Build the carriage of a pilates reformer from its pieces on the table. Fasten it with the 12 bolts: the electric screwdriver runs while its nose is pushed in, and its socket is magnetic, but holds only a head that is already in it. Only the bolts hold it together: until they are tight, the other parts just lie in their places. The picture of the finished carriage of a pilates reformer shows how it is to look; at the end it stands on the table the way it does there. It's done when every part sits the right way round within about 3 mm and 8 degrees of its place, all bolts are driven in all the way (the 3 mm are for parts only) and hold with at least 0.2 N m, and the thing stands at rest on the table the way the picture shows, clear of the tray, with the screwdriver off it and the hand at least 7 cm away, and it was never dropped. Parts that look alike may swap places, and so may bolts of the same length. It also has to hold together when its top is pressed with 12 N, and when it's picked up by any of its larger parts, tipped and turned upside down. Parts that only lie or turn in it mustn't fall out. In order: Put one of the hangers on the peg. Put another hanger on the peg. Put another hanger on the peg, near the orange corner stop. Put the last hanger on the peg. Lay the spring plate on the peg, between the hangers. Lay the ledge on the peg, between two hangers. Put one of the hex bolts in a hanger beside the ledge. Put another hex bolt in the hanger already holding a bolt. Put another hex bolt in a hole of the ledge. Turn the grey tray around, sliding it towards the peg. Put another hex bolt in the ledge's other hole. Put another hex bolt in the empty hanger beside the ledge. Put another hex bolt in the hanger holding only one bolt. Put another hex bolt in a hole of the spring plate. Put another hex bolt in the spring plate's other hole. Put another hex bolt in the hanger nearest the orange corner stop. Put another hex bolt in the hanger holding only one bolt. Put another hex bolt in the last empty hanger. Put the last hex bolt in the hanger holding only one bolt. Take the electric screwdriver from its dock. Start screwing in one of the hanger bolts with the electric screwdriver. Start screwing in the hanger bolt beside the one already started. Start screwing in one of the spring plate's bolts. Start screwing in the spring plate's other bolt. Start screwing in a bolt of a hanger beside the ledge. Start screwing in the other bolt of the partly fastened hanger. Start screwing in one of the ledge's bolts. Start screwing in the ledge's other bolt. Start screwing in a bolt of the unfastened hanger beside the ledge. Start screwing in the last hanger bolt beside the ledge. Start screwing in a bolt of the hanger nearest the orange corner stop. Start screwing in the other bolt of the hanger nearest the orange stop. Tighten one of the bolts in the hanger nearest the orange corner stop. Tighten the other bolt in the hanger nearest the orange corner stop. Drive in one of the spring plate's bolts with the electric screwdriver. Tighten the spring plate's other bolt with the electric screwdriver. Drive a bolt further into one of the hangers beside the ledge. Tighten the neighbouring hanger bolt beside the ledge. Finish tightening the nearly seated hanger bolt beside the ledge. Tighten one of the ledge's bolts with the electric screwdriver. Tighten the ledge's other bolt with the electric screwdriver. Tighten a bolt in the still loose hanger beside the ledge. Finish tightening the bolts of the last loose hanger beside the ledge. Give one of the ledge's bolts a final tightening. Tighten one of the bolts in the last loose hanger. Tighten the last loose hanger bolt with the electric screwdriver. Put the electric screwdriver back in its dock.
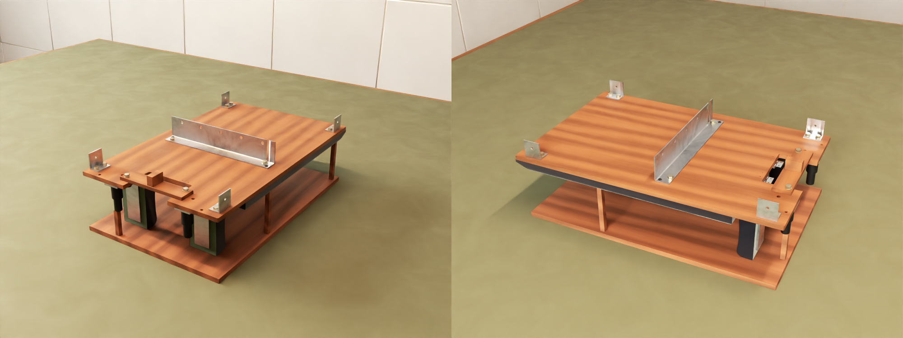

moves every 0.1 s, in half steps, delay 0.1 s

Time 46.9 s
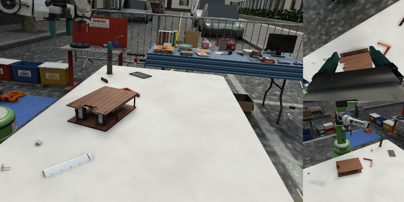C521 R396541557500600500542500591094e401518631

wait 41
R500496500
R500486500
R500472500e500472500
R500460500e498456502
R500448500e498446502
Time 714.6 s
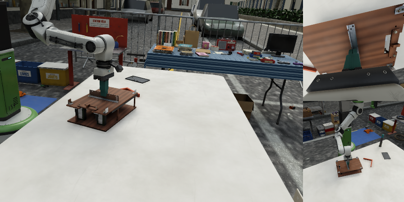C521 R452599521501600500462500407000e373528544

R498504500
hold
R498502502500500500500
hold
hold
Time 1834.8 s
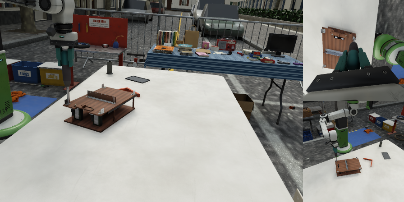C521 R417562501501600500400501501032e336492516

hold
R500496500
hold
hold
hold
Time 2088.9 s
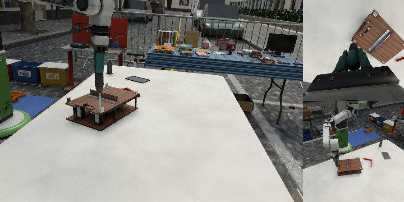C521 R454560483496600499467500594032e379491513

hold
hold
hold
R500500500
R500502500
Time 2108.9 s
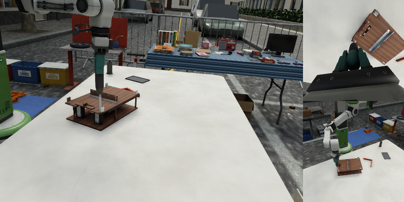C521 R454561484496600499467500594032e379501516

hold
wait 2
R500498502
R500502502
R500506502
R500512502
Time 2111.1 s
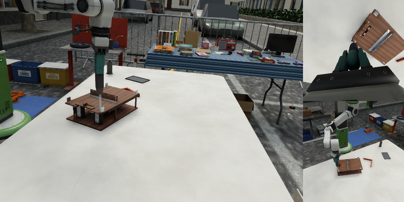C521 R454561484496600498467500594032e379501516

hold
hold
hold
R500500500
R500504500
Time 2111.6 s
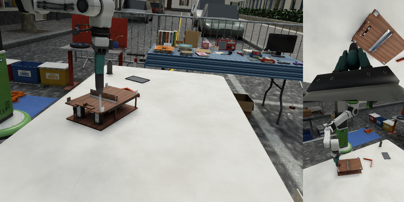C521 R454561484496600498467500594032e379501516

R500510500
R498514500
hold
R498504500
R498496502
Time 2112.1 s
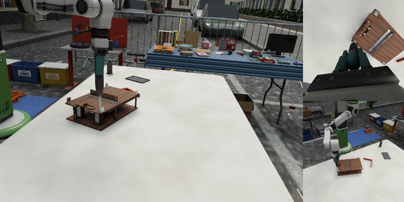C521 R454562484496600499467500594032e379501516

R498492502
R498494500
hold
hold
hold
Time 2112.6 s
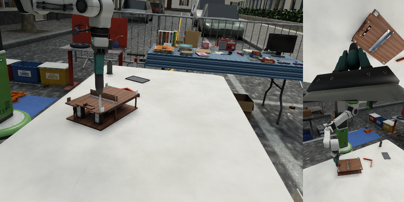C521 R453562484497600498467500594032e378501516

hold
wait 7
R500500502
R500502502
R500504502
R500510500
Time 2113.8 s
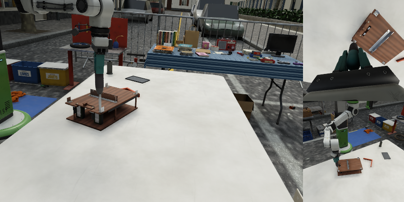C521 R453561484497600498467501594032e378501516

R498514500
hold
R498506500
R498498500
R500492500e502504500
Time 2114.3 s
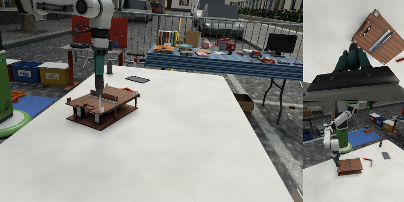C521 R453562484497600499467500594032e379502516

R500492500
hold
hold
hold
R500498500
hold
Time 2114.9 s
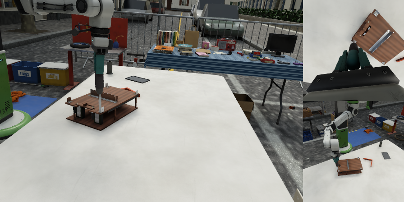C521 R453562484496600499467500594032e379502516

hold
hold
hold
R500500500
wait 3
R500496500
R500492500
R500486500
R500484500
R500488500
hold
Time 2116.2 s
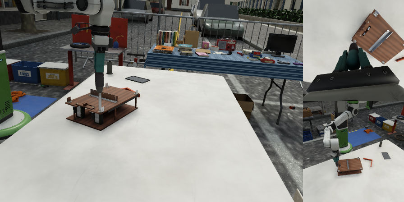C521 R454560484496600498467500594032e379501516

hold
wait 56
R498494502
R498488502
R498482502
R498478502
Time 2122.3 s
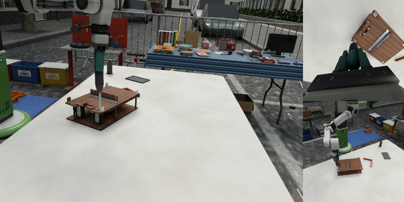C521 R453559485496600498467500594032e378501515

R500476502
R502480502
R507488505
R515494509
R516496511
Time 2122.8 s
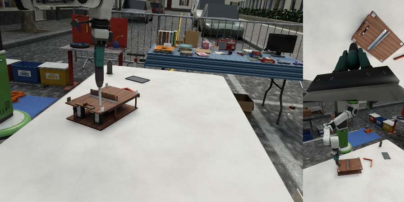C521 R453554485496600498467500594032e378499515

R514496511
R509498508
R506498503
hold
hold
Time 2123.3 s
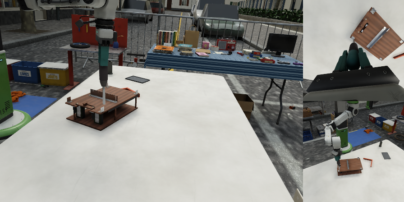C521 R457554487496600498467500594032e381498515

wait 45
R498496500
R490496500
R482498501
R486504500
R496510499
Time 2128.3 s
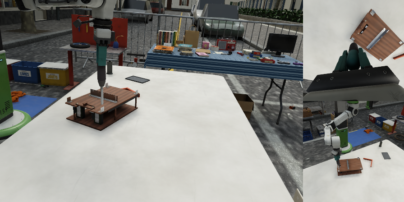C521 R455554487496600498467500594032e379499515

R500514500
R498514500
R498514500
R500514498
R502510500
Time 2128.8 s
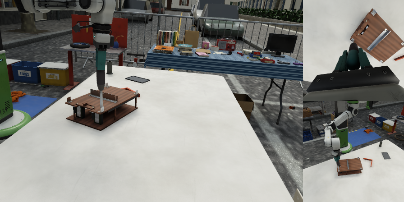C521 R454559487496600498467500594032e379501515

R500504500
R500500500
R498500500
hold
R500500500
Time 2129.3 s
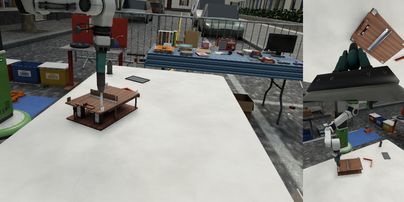C521 R455561487496600498467500594032e379502516

hold
hold
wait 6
R498498502500514500500
R497500504500550500500
R497500504500574500500
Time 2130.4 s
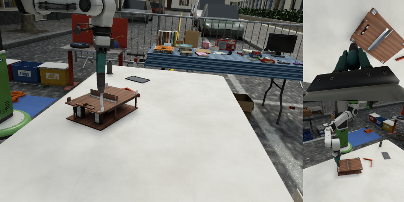C521 R454561487496600499471500596032e379502516

R499500504500566500500
R502500502500552500500
R504500501500546500500e507520507
R502500500500524498500e508538514
R500500500500470498500
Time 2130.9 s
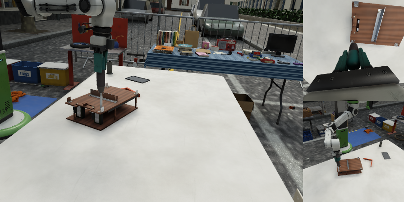C521 R455561488496600501526500596032e380505517

R500500498500426500500
R500500498500410500500
R500500500500406500500
R500498498500406500500
R500498500500408502500e494496497
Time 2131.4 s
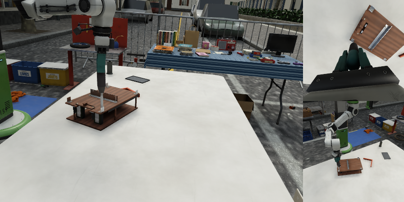C521 R455561487497600499468500595032e379506517

R500496500500408502500
R498496500502436500500
R498494500502508500500
R497494504502568502500
R497494504502590502500
